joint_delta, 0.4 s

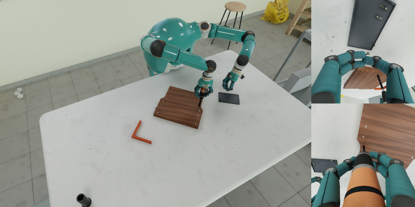R joints 144 46 -112 90 -58 70 0, 532 -57 150, 0 0 -100, -50 -86 0, 25, tips 0 -22 145, 12 22 146, -12 19 146. L joints 93 73 -60 107 -83 75 32, 515 169 82, 4 -30 -95, 92 -36 16, 0, tips 0 7 128, 12 -3 130, -12 -3 129. Torso joints 374. Base. Camera 1151 -687 1065, -58 27 -77, 44 90 -1

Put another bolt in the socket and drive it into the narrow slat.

R493499497503496492500485t500514495i500486496m500491497 L450513551549535444208500t500498499i500501499m500501500
